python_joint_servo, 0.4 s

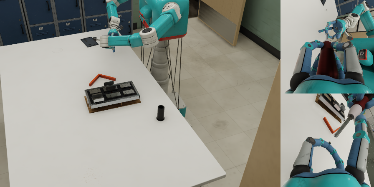R joints 51 40 -75 115 -149 23 -62, 384 43 134, 26 86 -44, 96 -29 0, 0, tips 0 -5 111, 84 0 118, 0 4 112, -84 0 117. L joints 68 64 -78 94 -30 60 -60, 423 157 215, -28 -81 -51, 35 -58 73, 26, tips 0 21 122, 20 0 122, 0 -19 122, -19 0 122. Torso joints 457. Base. Camera 754 2011 1233, -22 -76 -61, -96 28 1
right.servo_j([0.891, 0.690, -1.318, 1.999, -2.595, 0.405, -1.076])
right.gripper.move(0.000)
right.move_thumb(0.000, -0.005, 0.111)
right.move_index(0.084, 0.000, 0.118)
right.move_middle(0.000, 0.004, 0.112)
right.move_ring(-0.084, 0.000, 0.117)
left.servo_j([1.191, 1.120, -1.360, 1.642, -0.527, 1.054, -1.051])
left.gripper.move(0.026)
left.move_thumb(0.000, 0.021, 0.122)
left.move_index(0.020, 0.000, 0.122)
left.move_middle(0.000, -0.019, 0.122)
left.move_ring(-0.019, 0.000, 0.122)
torso.move(0.457)
base.move(0.000, 0.000, 0.000)

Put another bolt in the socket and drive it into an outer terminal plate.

right.move_thumb(0.000, -0.001, 0.109)
right.move_middle(0.000, -0.001, 0.108)
left.servo_j([1.398, 1.051, -1.476, 1.632, -0.619, 1.104, -0.707])
left.gripper.move(0.011)
left.move_thumb(0.002, -0.008, 0.103)
left.move_index(-0.020, 0.007, 0.090)
left.move_middle(0.010, 0.013, 0.100)
left.move_ring(0.010, 0.008, 0.103)
